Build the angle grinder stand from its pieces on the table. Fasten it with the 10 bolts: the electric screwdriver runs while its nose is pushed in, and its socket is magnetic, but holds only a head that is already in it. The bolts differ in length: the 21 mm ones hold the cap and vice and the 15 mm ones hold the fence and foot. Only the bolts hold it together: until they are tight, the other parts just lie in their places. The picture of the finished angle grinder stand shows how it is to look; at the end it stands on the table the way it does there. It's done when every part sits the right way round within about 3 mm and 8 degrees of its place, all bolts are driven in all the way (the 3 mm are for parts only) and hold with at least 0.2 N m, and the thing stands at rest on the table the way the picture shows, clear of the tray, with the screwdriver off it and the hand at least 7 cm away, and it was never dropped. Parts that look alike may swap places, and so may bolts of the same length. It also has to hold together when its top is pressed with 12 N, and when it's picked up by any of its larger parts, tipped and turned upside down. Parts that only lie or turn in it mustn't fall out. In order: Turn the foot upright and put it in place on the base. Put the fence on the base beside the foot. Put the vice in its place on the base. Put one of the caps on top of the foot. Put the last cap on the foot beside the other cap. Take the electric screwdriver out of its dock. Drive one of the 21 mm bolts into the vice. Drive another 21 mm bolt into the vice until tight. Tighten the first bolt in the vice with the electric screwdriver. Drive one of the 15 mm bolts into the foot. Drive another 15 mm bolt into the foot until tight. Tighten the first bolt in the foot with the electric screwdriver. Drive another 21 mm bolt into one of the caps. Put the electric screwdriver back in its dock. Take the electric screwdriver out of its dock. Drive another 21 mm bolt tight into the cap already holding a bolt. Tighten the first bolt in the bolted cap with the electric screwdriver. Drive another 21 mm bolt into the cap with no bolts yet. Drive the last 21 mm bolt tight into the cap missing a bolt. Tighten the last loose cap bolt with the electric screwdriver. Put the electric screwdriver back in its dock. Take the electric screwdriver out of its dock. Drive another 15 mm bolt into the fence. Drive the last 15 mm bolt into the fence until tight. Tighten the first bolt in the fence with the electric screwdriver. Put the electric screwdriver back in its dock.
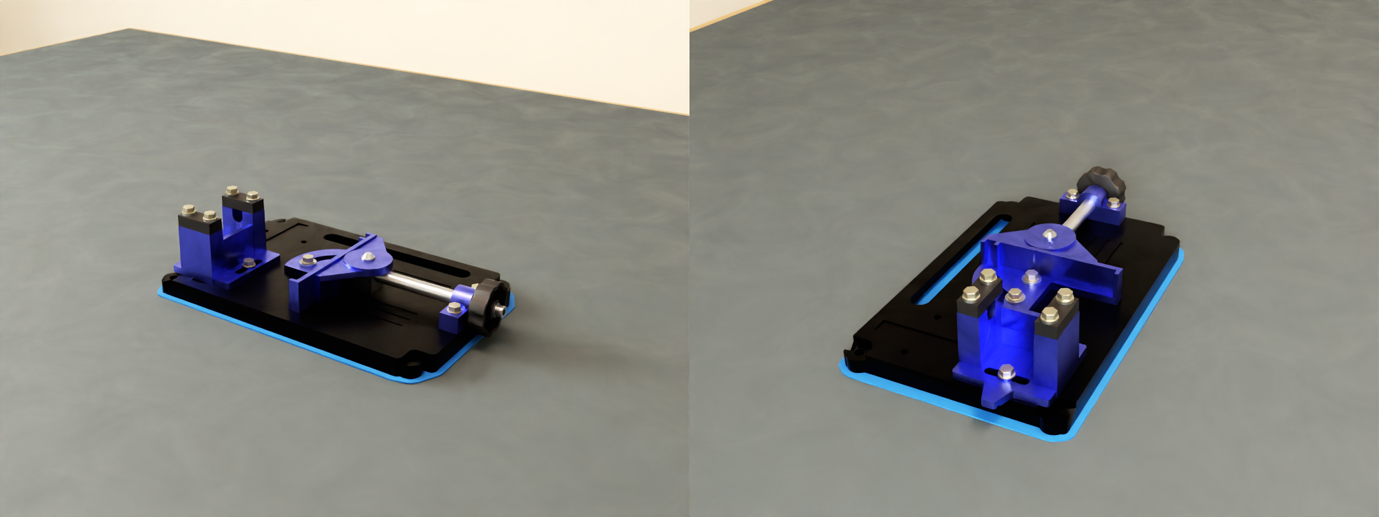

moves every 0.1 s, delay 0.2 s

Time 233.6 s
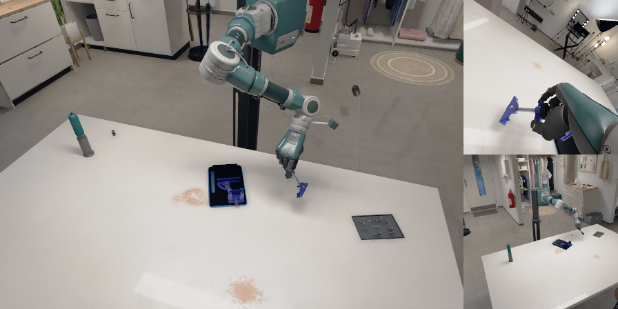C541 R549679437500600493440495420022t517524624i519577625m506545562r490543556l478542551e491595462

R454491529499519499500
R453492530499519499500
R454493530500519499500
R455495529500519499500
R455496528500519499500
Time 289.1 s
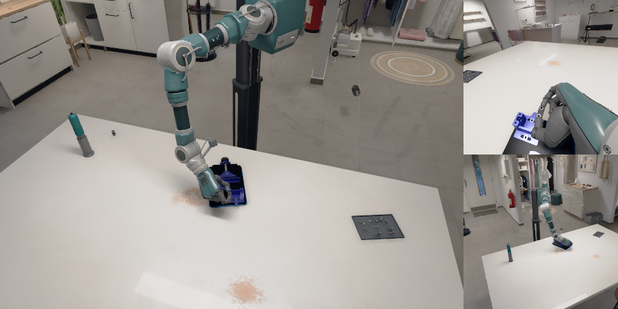C541 R501708428568573505507501400012t517528607i517565609m506545563r489543556l479542551e459599482

hold
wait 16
Rt499504498
hold
hold
Ri502492496
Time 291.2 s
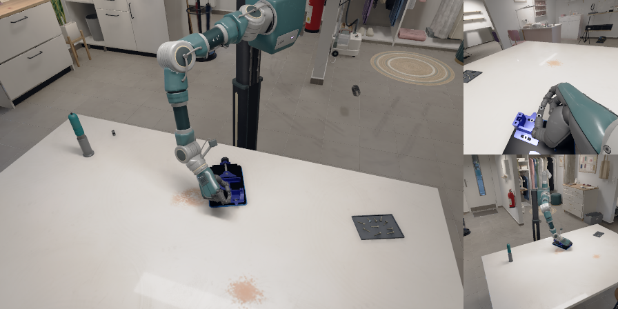C541 R501708428568573505507501400012t517528607i517565609m506545563r489543556l479542551e459599482

hold
hold
hold
hold
Rt500504498
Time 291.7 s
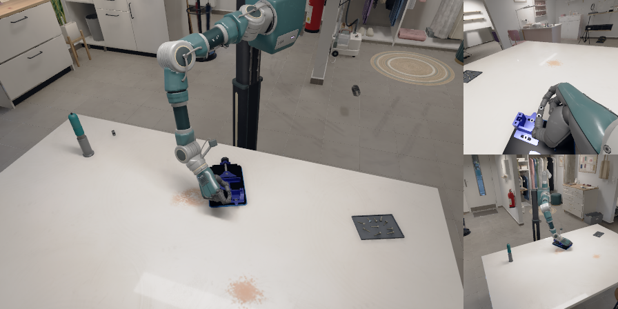C541 R501708428568573505507501400012t517528607i518565608m506545563r489543556l479542551e459599482

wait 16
Rt500504498
hold
Ri500493497
hold
hold
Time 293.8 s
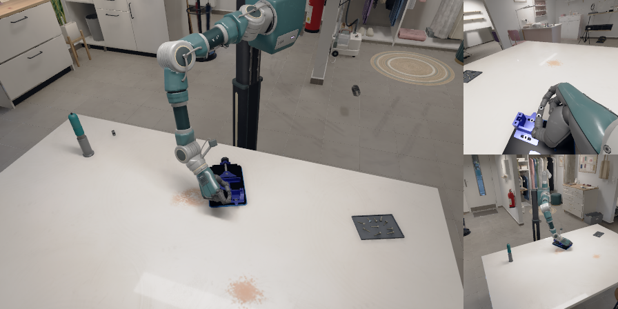C541 R501708428568573505507501400012t517528607i518565608m506545563r489543556l479542551e459599482

hold
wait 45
R500497501
R500495501
R501493502
R501493504
